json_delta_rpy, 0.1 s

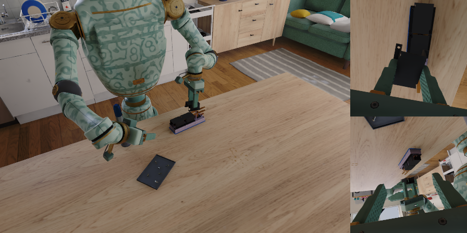R 521 -112 965, -43 64 -64, -83 -56 0, 75. L 365 182 894, 9 -11 -99, -99 7 -10, 37. Base. Camera 1122 -249 1517, -71 32 -63, 44 90 -5

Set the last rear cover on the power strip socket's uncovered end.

{"left": {"position": {"x": -4.9, "y": 9.5, "z": -6.7}, "rotation": {"roll": 1.5, "pitch": 1.3, "yaw": 2.2}, "grip": 0.00}}
